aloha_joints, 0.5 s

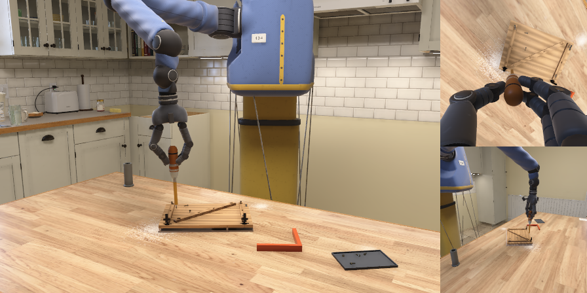R joints 100 38 -124 91 -60 11 31, 813 -297 245, -4 6 -100, -36 93 7, 18, tips 0 -25 175, 15 18 177, -15 14 176. Torso joints 900. Base. Camera 2032 18 523, -97 -13 -19, -13 99 0
[1.739, 0.669, -2.168, 1.585, -1.054, 0.185, 0.541, 0.12, 0.000, -0.025, 0.175, 0.015, 0.018, 0.177, -0.015, 0.014, 0.176, 0.900, 0.000, 0.000, 0.000]

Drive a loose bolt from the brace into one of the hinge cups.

[1.720, 0.659, -2.163, 1.551, -1.059, 0.157, 0.489, 0.02, 0.000, -0.005, 0.167, 0.015, -0.002, 0.168, -0.015, 0.002, 0.171, 0.901, 0.000, 0.000, 0.000]
